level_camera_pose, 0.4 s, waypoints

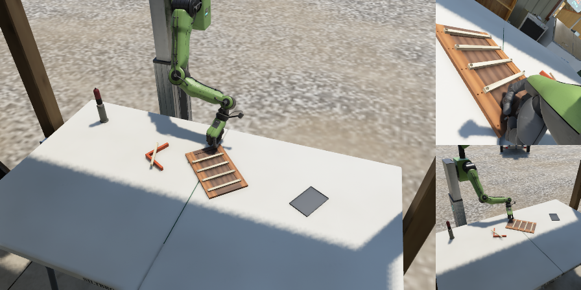R -17 1181 1378, -1 100 -1, -65 -1 -76, 0, tips 11 39 106, 25 52 108, 7 45 76, -10 41 67. Base. Camera 1197, -1 65 76, 100 1 0
R496795595499600499435499424000t500500500i500500500m500500500r500500500 B500500500

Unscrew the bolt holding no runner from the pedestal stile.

R496795595499600499435499424003t506494500i495507500r500500499
